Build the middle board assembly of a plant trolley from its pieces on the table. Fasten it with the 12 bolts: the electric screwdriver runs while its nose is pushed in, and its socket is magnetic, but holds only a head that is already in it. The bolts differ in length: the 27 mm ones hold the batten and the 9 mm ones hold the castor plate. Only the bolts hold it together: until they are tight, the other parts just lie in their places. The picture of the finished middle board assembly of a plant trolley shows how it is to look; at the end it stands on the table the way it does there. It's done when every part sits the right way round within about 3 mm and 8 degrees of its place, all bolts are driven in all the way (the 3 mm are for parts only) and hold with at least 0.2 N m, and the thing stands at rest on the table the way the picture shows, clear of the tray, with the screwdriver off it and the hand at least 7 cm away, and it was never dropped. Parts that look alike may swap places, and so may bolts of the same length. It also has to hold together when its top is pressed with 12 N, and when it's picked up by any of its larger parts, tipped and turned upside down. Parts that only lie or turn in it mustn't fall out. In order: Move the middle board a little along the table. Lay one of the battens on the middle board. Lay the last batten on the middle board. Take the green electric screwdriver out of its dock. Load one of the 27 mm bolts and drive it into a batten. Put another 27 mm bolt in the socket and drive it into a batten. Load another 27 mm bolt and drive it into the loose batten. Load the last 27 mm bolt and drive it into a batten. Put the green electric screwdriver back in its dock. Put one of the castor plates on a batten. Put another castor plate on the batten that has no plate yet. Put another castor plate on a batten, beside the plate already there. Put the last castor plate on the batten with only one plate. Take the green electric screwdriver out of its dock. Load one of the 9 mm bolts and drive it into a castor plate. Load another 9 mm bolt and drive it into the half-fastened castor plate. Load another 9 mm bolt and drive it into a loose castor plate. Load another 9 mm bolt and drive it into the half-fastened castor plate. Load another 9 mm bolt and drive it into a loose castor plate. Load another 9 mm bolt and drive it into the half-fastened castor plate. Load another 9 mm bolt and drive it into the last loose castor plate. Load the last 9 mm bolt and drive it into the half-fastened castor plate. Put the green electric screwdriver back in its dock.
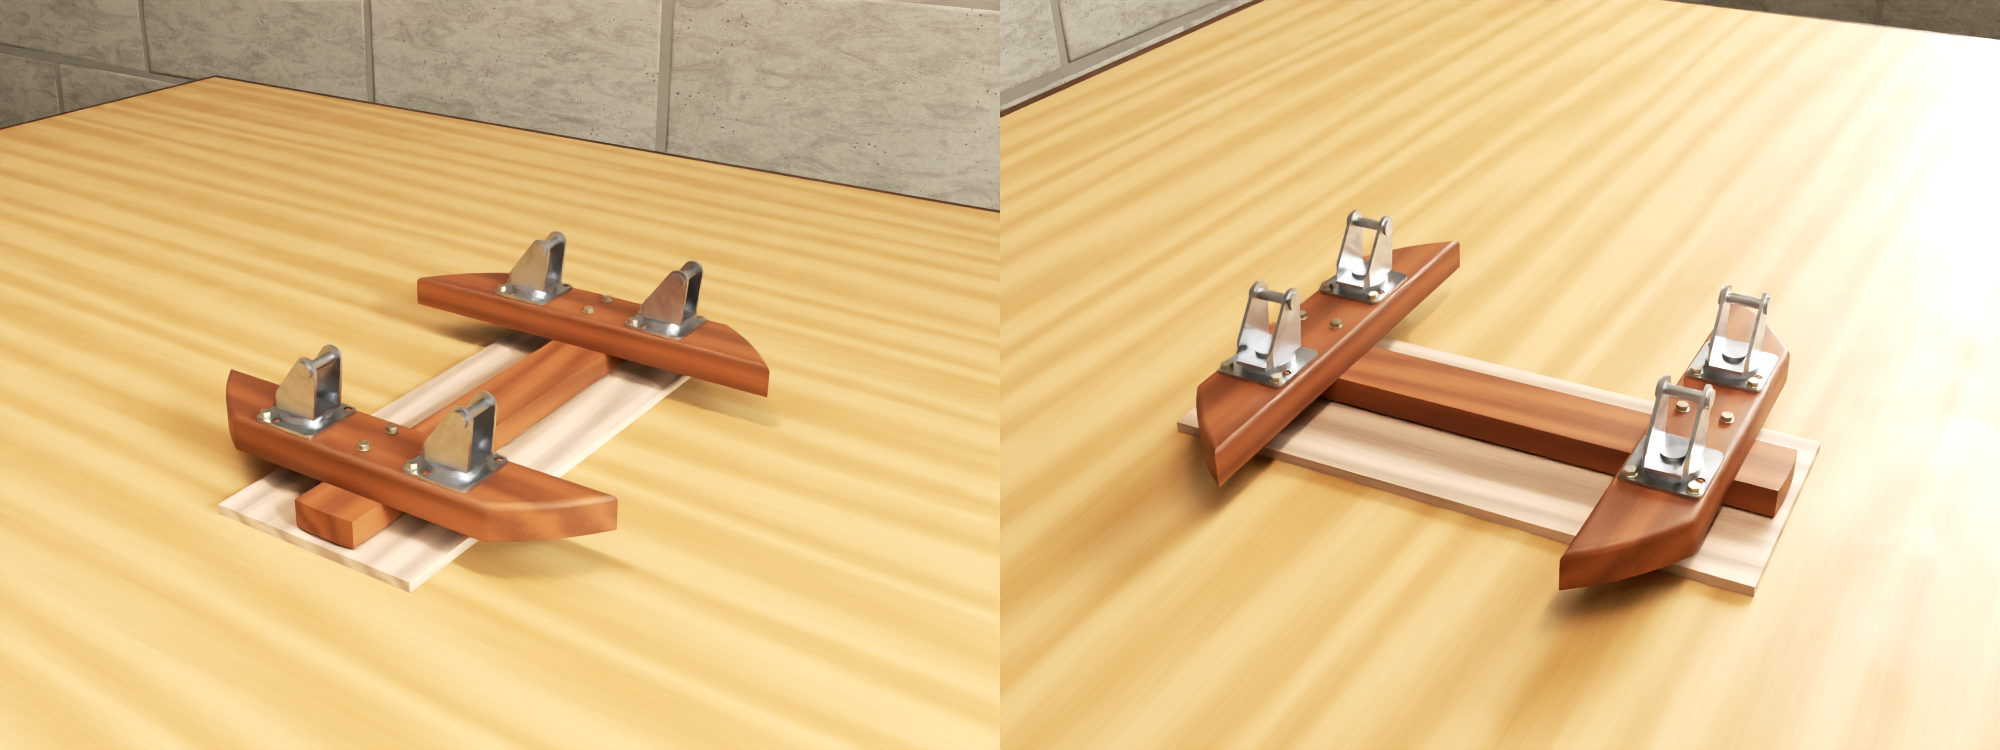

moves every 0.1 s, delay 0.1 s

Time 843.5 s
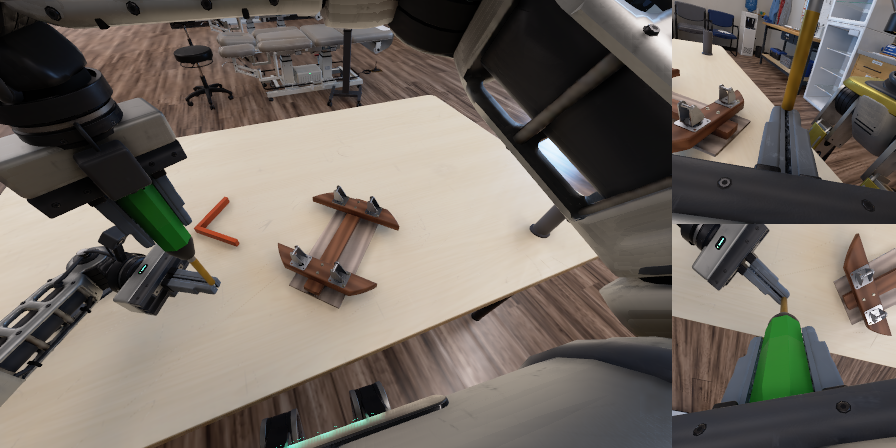C550 R449557293500600500572500569033e520503308 L450594293599501485485500401002e392580230 E485550

R500501499500542500500
R500501500500542500500
R500501500500540500500
R500499500500526500500
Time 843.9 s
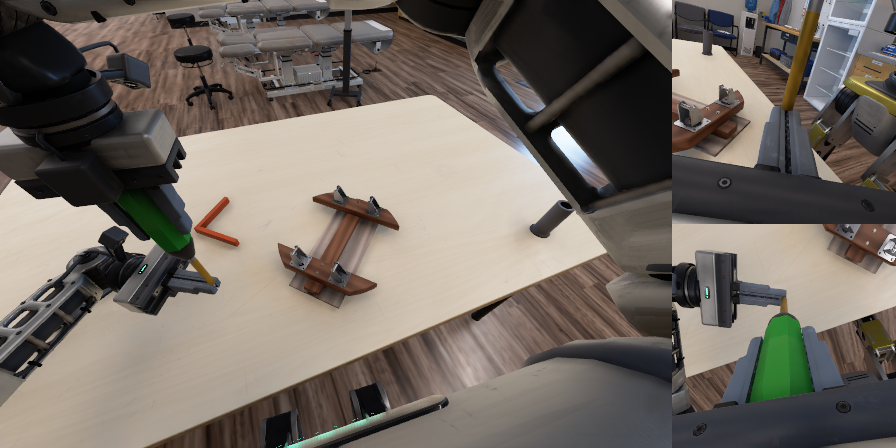C550 R449557293499600500599501513033e520499306 L450594293599501485485500401002e392580230 E485550

R499497500500510500500
hold
hold
R500499499
hold
